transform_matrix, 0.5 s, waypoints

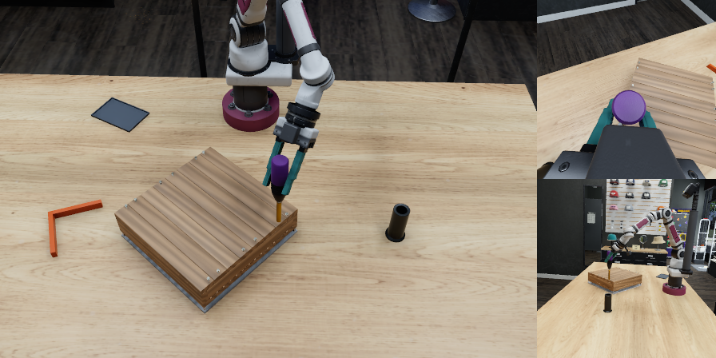R 487 96 226, 54 -31 -78, -49 -87 1, 36. Camera 1241 123 1080, -67 -4 -74, -5 100 -1
matrix: 0.684 -0.491 0.539 0.487 -0.380 -0.871 -0.311 0.096 0.623 0.008 -0.782 0.226; gripper: 0.036

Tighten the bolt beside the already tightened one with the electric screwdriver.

matrix: 0.681 -0.495 0.540 0.487 -0.386 -0.869 -0.310 0.096 0.622 0.003 -0.783 0.223; gripper: 0.001
